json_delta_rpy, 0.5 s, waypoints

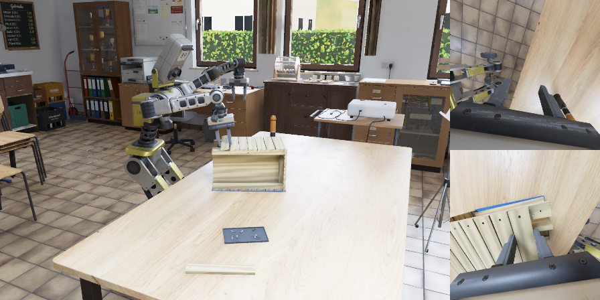R 470 -451 204, 16 4 -99, -97 -16 -16, 36. L 429 250 289, 1 -1 -100, 98 -18 1, 58. Base. Camera 768 -2037 662, -18 94 -29, 98 18 0

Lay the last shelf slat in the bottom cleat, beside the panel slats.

{"right": {"position": {"x": 0.0, "y": 0.0, "z": -1.0}, "grip": 0.45}, "base": {"forward": 0.2, "left": 0.1, "turn_left": 0.0}}
